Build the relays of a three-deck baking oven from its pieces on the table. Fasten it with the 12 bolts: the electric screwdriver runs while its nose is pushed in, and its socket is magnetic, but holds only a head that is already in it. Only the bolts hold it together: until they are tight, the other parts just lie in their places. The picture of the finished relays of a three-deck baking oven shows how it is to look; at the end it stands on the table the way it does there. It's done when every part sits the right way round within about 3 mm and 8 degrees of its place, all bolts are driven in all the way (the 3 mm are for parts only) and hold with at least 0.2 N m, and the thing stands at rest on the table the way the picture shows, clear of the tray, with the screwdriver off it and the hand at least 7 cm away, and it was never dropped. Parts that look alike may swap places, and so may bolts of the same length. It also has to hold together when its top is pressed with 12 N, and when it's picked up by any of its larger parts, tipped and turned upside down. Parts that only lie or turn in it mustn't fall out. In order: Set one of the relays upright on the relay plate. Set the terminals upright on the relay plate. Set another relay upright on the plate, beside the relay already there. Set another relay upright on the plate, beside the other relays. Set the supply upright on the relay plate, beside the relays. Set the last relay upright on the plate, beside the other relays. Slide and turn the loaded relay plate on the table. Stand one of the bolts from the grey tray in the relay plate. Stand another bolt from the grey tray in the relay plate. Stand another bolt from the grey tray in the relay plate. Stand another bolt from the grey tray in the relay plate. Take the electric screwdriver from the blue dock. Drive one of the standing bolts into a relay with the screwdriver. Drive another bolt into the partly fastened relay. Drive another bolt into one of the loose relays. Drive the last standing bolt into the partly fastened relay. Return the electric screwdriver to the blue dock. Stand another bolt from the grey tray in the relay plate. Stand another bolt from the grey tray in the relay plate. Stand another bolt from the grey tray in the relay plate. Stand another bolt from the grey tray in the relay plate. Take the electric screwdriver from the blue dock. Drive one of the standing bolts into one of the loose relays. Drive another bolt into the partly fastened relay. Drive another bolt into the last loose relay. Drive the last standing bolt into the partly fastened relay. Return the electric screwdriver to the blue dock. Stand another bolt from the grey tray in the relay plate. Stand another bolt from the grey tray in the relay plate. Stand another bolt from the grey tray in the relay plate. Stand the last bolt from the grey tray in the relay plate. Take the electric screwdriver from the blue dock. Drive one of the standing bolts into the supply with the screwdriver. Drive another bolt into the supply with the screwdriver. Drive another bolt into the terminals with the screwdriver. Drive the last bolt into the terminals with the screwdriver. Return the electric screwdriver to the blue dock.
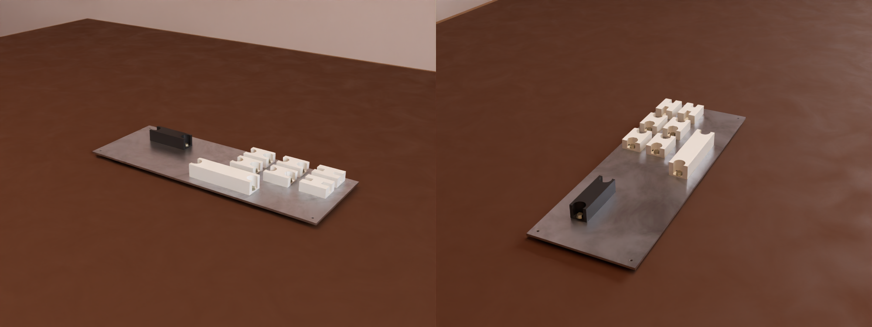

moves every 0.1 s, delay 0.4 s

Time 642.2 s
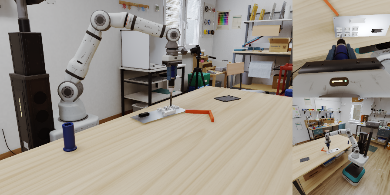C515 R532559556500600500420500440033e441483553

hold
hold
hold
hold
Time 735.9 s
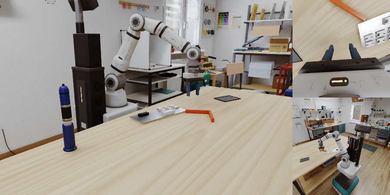C515 R566584564503600498408502462050e488482599

R539502530494493495500
R539501530494493495494
R538502530494493495500
R538503530493493494494
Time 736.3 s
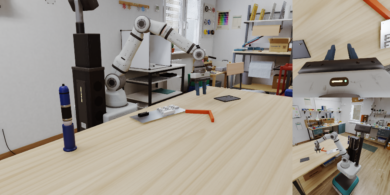C515 R581586576511599490412505453039e495485603

R539504531493493495500
R539504531493493495495
R539505530493493495500
R539505530493493495494
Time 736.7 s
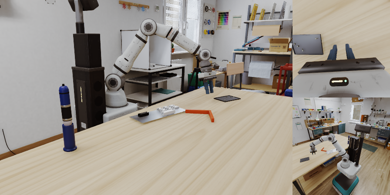C515 R597587589518597482417505444027e503490609

R540505531493493496500
R537506529493494496500
R531507525493495496500
R524509519495496497500
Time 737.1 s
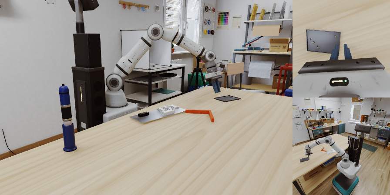C515 R614589601527593475424505436016e513496616

R517512512497497498500
R510512505498498499500
R504509502
R501505501
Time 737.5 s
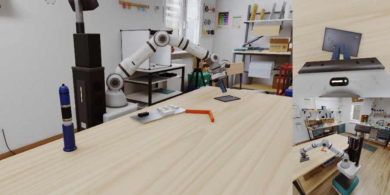C515 R629591613534588468430501429010e523506624

hold
hold
hold
R500500499
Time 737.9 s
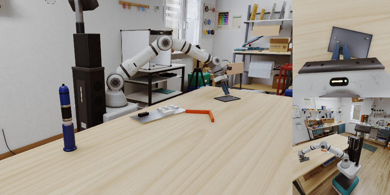C515 R634596617536587466432500427010e527512626

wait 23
R500501500
R500502499
R500505498500499500500
R500506498
R500506499
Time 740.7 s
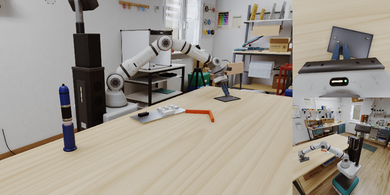C515 R634597616536587466432500427010e527512626

R500505500
hold
hold
R500501500500500500490
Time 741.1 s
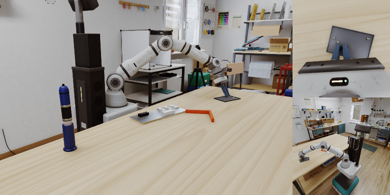C515 R634598616537587466433500426010e527512626

hold
hold
hold
hold
hold
